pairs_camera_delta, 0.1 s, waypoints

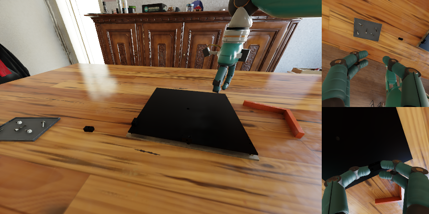R 203 -59 402, 0 84 54, 64 -42 65, 17, tips 0 -18 129, 12 17 130, -12 14 129. L -352 -109 175, 0 84 54, 99 -8 12, 32, tips 0 25 145, 12 -24 146, -12 -24 147. Base. Camera 1000, 0 -84 -54

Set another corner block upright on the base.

R: position x=+52 y=+1 z=+37 rotation rx=+0.0 ry=-4.3 rz=-3.3 grip=-15 thumb thumb_x=+0 thumb_y=+3 thumb_z=-1 index index_x=+0 index_y=-5 index_z=-2 middle middle_x=+0 middle_y=+1 middle_z=+0 | L: position x=+0 y=+0 z=+1 rotation rx=+0.0 ry=-0.6 rz=-0.3 thumb thumb_x=+0 thumb_y=+0 thumb_z=+1 index index_x=+0 index_y=+0 index_z=+0 middle middle_x=+0 middle_y=+0 middle_z=+0 | base forward=+0 left=+0 turn_left=+0.0
